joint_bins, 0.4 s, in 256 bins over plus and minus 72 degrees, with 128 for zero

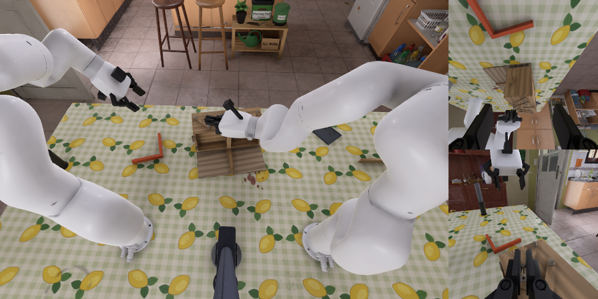R joints 60 6 -25 141 134 56 -154, 434 72 200, 30 94 -17, 95 -31 0, 6. L joints 21 -4 -40 120 31 78 61, 479 352 256, 0 -57 -82, 100 0 0, 75. Camera -89 3 796, 55 2 -83, 4 -100 0

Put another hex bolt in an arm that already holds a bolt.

127 129 128 129 128 130 127 15 128 128 128 128 128 128 128 215
